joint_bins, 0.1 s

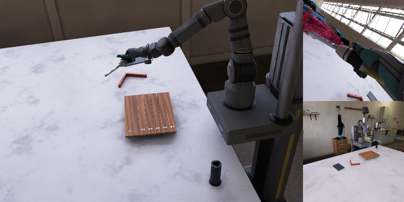R joints 96 15 81 124 -122 28 131, 519 -198 1041, 47 -17 -87, 62 -64 46, 0, tips 53 81 66, 18 33 73, 5 26 61. Torso joints 533. Base. Camera 588 1125 1802, -10 -80 -59, -98 17 -6

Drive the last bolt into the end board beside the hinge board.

124 135 119 125 137 130 123 0 128 128 128 128 128 128 128 128 128 128 128 128 128
